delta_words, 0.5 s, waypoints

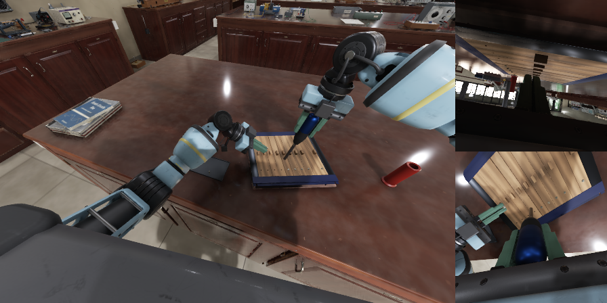R 235 311 350, -13 99 0, 93 13 -36, 35. L 142 453 399, 82 57 -9, 10 0 99, 2. Base. Head 12 50. Camera 521, 0 76 65, 100 0 0

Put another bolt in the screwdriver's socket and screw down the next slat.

R left 8 up 12 away 46 tipaway 2 tipleft 17 close 10 L right 0 open 1 B500500500
